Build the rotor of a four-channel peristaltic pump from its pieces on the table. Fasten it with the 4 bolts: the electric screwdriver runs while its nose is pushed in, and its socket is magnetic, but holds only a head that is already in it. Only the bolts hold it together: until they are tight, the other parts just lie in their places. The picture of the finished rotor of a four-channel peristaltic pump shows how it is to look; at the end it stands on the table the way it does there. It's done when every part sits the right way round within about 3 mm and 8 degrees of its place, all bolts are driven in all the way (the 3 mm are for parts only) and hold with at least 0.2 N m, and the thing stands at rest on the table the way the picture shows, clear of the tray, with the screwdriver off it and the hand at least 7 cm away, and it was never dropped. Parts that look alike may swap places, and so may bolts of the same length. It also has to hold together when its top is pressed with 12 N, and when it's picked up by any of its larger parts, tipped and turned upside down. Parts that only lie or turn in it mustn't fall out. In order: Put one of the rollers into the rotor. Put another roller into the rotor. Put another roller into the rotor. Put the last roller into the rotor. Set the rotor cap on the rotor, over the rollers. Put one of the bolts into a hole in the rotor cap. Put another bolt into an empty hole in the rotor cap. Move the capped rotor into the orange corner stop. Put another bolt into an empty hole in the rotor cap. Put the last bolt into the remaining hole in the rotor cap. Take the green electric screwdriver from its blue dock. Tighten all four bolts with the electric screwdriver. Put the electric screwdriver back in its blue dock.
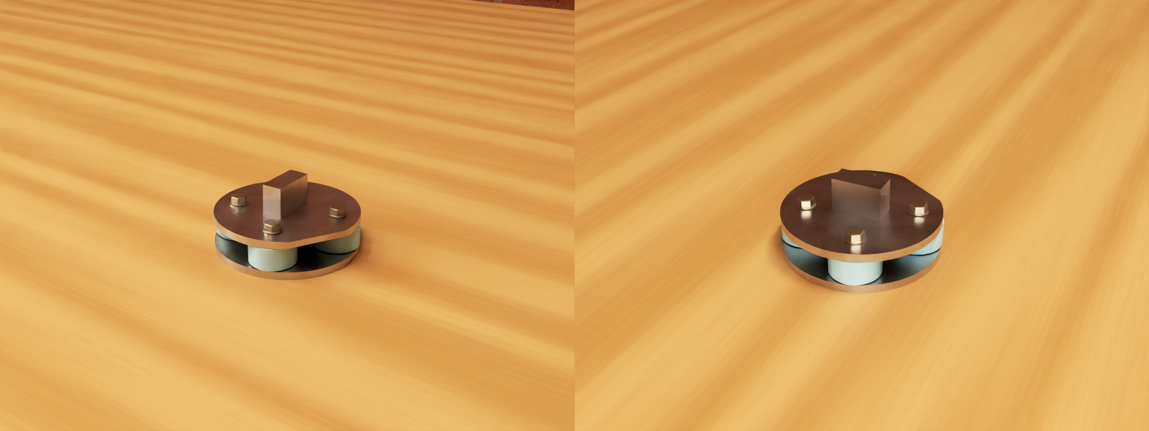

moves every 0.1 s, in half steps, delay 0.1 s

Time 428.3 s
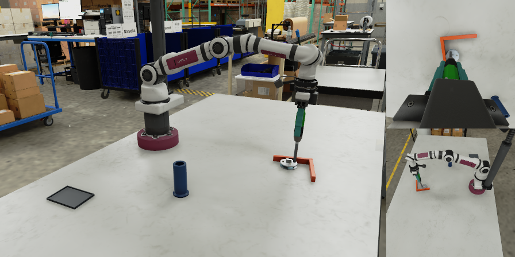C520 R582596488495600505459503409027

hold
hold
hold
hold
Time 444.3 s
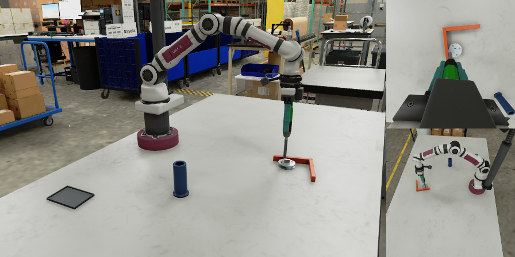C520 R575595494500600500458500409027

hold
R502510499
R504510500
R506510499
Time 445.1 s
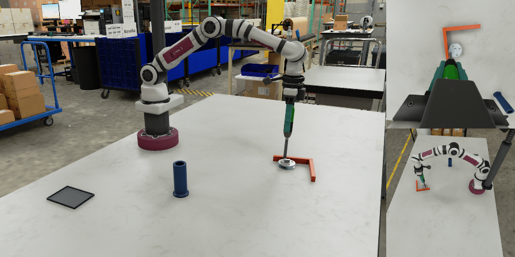C520 R576595494497600502458500409027

R513510494501500493500
R509508496
R511508495502500495500
R513508494
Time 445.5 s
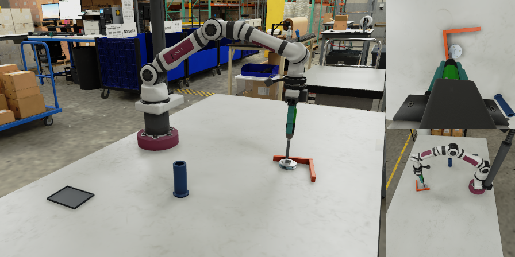C520 R577596493498600503458502409027

R513508494501500493500
hold
hold
R505510497
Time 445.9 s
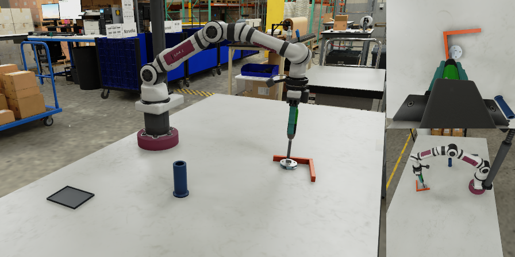C520 R578596492499600505459504409027

hold
R505510497
hold
R505512497
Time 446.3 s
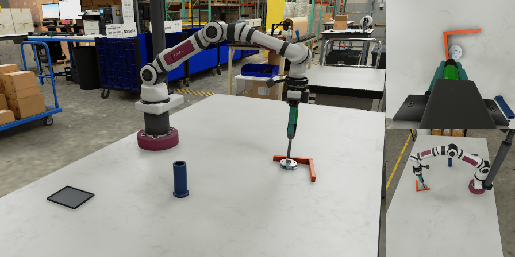C520 R578596492499600505459504409027

hold
hold
R505512496
hold
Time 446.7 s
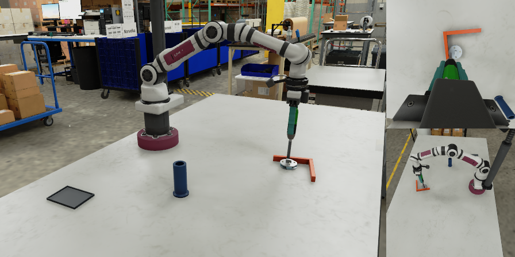C520 R578596492499600505459504409027

hold
hold
hold
hold
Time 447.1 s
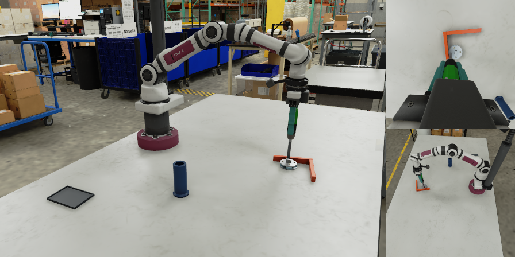C520 R578596492499600505459505409027

hold
R505510497
hold
hold
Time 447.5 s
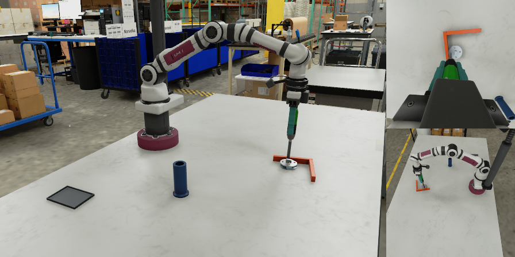C520 R578596492499600505459504409027

hold
hold
hold
hold
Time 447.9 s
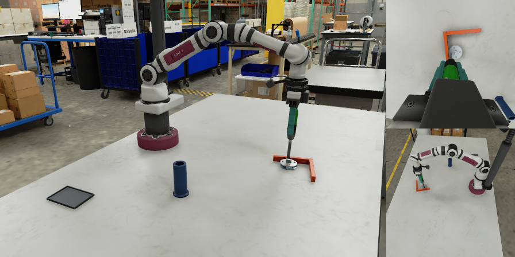C520 R578596492499600505459504409027

hold
hold
hold
hold
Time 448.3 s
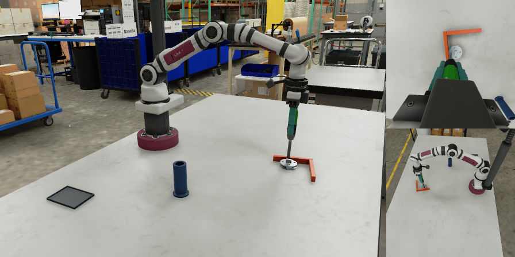C520 R578596492499600505459504409027

hold
hold
hold
hold
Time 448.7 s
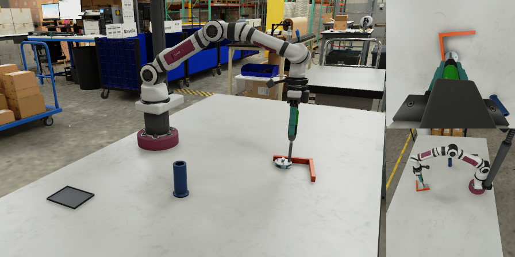C520 R579596490500600499459499409027

hold
hold
hold
hold
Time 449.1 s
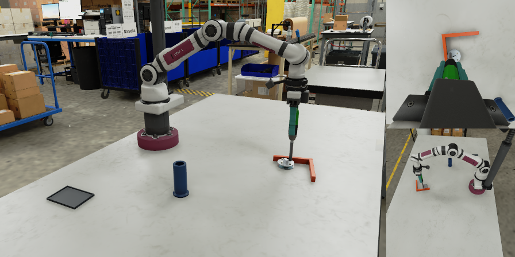C520 R579596491501600502459502409027

hold
hold
hold
hold
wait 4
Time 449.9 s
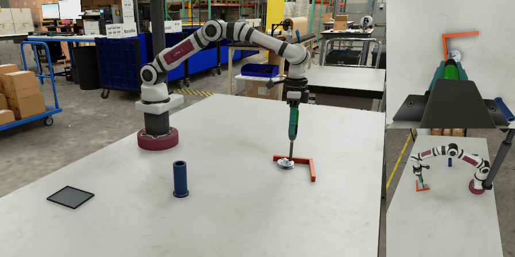C520 R579596491501600502459502409027

hold
hold
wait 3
R495508503505500497500
R488508499503500492500
